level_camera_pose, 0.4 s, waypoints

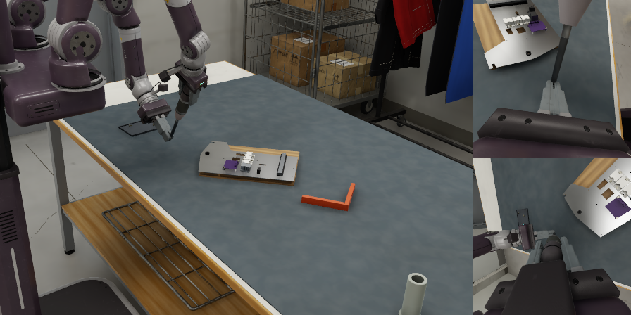R -131 615 1623, -13 85 51, 67 46 -59, 36. L -203 782 1690, 51 67 -54, -73 0 -69, 2. Base. Camera 845, 1 45 89, 100 -2 0
R467654656487585551567546441036 L449695672551567446427500431002 B500500500

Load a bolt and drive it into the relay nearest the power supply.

R467653655487585551567546441026 L449695672551566445427500432000
